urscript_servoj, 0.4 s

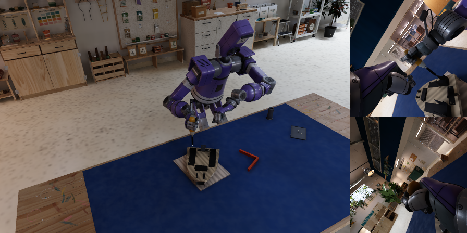R joints 2 37 29 128 -7 -28 139, 482 -428 293, 94 32 5, 32 -95 3, 0, tips 36 63 103, 20 36 70, 5 35 69, -9 32 63. L joints 106 -4 -81 81 64 -36 -3, 479 -313 256, 30 -39 -87, 0 91 -41, 0, tips 35 -65 102, 21 -42 64, 5 -40 64, -10 -38 58. Torso joints 410. Base. Camera 1467 -1018 1104, -77 34 -54, 43 90 -5
servoj([0.0395, 0.6411, 0.5042, 2.2358, -0.1254, -0.4833, 2.4319]) # right
rq_move(255) # right
set_thumb([0.036, 0.063, 0.103]) # right
set_index([0.020, 0.036, 0.070]) # right
set_middle([0.005, 0.035, 0.069]) # right
set_ring([-0.009, 0.032, 0.063]) # right
servoj([1.8558, -0.0731, -1.4106, 1.4104, 1.1169, -0.6255, -0.0604]) # left
rq_move(255) # left
set_thumb([0.035, -0.065, 0.102]) # left
set_index([0.021, -0.042, 0.064]) # left
set_middle([0.005, -0.040, 0.064]) # left
set_ring([-0.010, -0.038, 0.058]) # left
set_torso([0.410])
set_base([0.000, 0.000, 0.0000])

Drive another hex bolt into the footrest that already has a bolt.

servoj([0.0645, 0.5958, 0.4584, 2.2340, -0.1669, -0.4803, 2.4106]) # right
set_thumb([0.034, 0.066, 0.101]) # right
set_index([0.021, 0.044, 0.056]) # right
set_middle([0.005, 0.045, 0.060]) # right
set_ring([-0.009, 0.041, 0.053]) # right
servoj([1.8557, -0.0726, -1.4106, 1.4118, 1.1156, -0.6258, -0.0590]) # left
set_index([0.021, -0.042, 0.065]) # left
set_ring([-0.010, -0.038, 0.059]) # left
